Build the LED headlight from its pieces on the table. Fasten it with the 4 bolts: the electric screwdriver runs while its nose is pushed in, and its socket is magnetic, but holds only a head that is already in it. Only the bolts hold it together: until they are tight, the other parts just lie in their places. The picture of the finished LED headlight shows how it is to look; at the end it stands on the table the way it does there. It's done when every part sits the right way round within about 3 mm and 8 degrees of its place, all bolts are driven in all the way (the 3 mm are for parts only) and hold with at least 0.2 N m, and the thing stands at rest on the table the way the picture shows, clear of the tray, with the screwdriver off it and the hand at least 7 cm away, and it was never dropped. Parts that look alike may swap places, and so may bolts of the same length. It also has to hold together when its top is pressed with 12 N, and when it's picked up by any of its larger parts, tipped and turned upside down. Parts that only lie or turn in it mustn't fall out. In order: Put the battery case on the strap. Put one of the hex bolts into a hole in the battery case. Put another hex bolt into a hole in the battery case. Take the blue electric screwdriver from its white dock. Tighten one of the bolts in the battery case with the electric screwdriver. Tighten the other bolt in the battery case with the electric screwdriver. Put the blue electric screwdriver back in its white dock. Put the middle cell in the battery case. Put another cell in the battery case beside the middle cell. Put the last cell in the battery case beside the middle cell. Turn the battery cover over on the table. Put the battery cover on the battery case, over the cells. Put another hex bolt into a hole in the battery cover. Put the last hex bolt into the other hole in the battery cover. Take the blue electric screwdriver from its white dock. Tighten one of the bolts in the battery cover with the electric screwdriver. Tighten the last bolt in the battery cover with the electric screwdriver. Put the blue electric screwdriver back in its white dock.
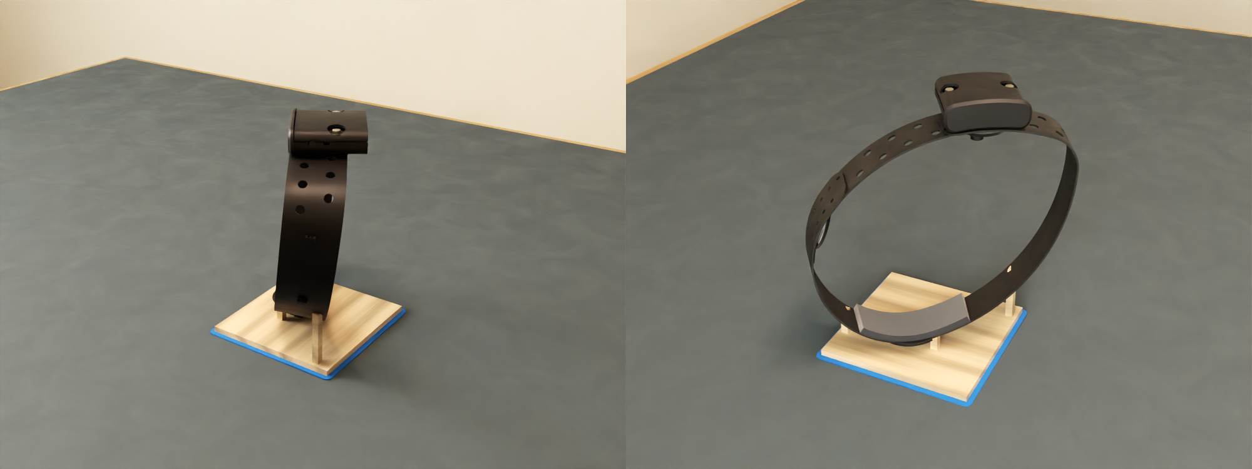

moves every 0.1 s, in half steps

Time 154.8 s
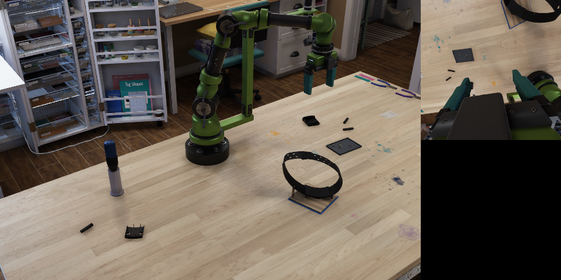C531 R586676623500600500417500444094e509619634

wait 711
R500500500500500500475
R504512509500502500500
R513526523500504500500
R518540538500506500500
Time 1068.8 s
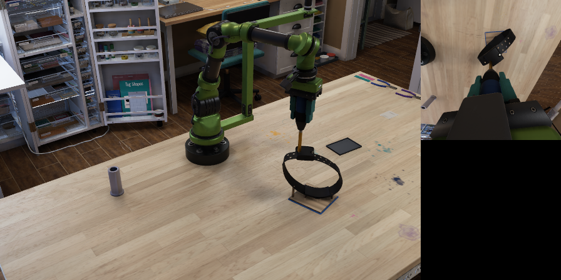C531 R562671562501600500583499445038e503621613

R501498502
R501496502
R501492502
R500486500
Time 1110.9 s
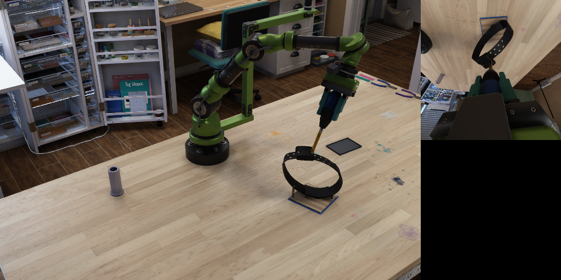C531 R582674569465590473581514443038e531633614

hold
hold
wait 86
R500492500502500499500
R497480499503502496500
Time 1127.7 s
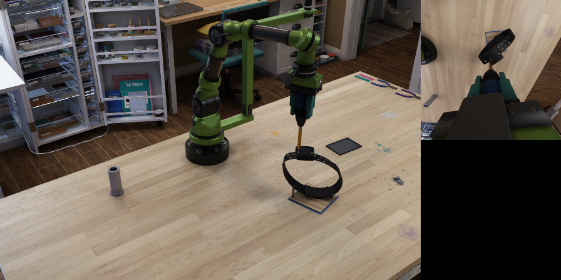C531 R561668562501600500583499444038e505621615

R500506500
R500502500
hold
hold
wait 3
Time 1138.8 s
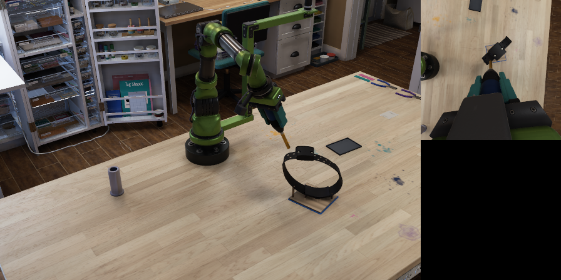C531 R540670554537590523573486433038e494620615

R403508511497530508500
R400510515498534510500
R400510517499536512500
R400508517499538512500
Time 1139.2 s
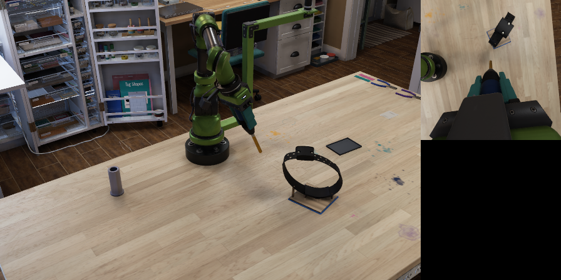C531 R519672558536593511555489417038e489617628

R400506517500540513500
R399504520502540513500
R397506521502542514500
R397506521501542515500
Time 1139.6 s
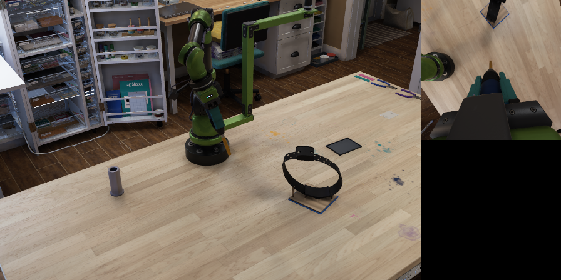C531 R496674562529596502528493404038e488616638

R396506519502542514500
R394506515502542514500
R393510514504540513500
R393512514504540513500
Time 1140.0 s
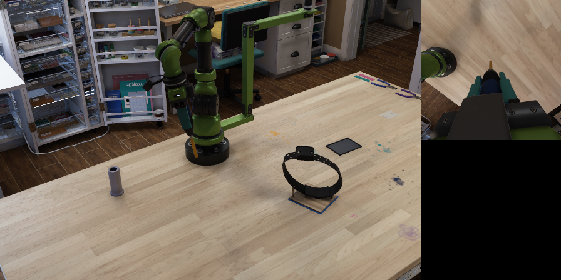C531 R473676566518598496497496400038e488616641

R393512514503538512500
R393510514503536512500
R393512514504534509500
R396516514504532509500
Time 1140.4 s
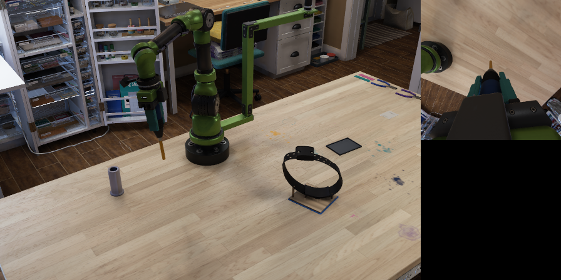C531 R450679569509599495470498405038e486616637

R398520518503530507500
R399522522505530506500
R402524523505528506500
R407524524504528505500
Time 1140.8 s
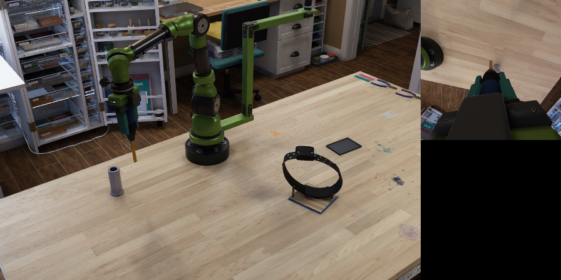C531 R430683573504600497451500413038e482617628

R418524524502524504500e479510452
R430524520502520504500
R452526512502514504500
R470532508502508504500
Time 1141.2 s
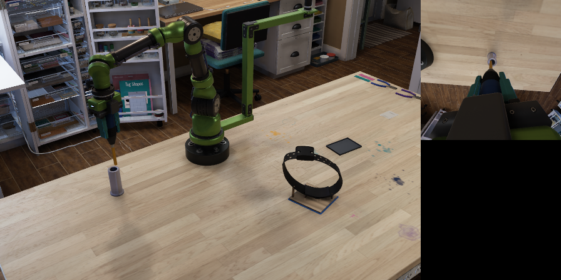C531 R412690578501600499436500423038e477619618

R488540503501504502500e496508478
R496548502
R501554502
R502560504
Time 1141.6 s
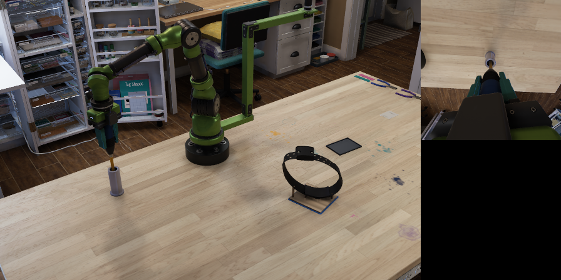C531 R411701578500600499435500424038e476621614

R503560501
R500554500e494512469
R500544500
R502534499
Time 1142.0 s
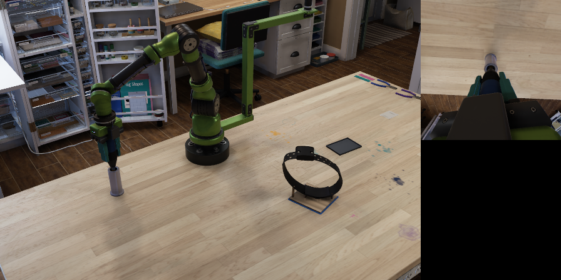C531 R411713578500600500435500424038e475623608

R499522498
R500514500
R500508500
hold
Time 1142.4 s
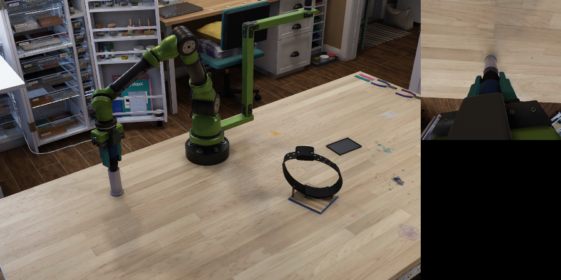C531 R411717578500600499435500424038e474624607

hold
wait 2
R499498503502500499514
R499500503
hold
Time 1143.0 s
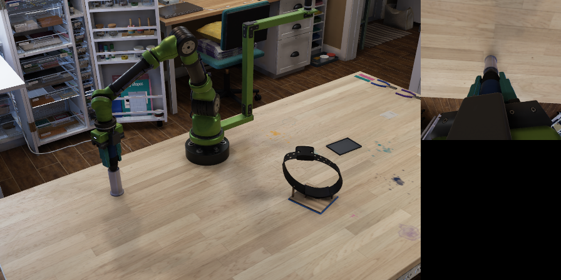C531 R411717578501600500435500424038e473624606

hold
hold
hold
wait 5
R500494500
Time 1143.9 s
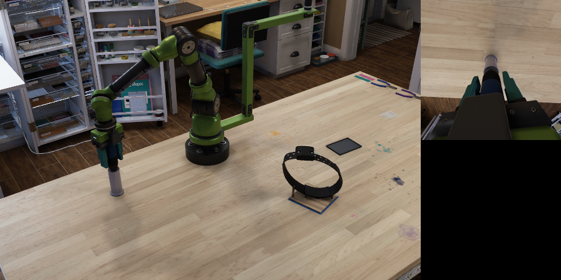C531 R411717578501600500435501424052e473624606

R500478500
R500456500
R500438500
R500430500
